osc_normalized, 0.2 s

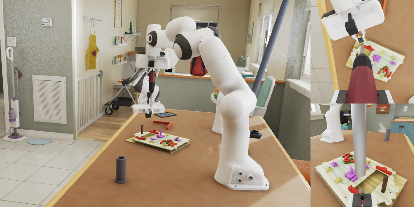R 519 -183 128, -34 94 -10, 94 34 -1, 2. L 513 -170 366, 0 0 -100, -100 0 0, 34. Camera 208 1623 590, 15 -96 -22, -99 -16 4

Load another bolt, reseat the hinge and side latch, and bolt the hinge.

[0.003, -0.003, 0.000, 0.013, 0.003, 0.003, 1.00, 0.014, -0.029, 0.001, 0.000, 0.000, 0.000, 1.00]
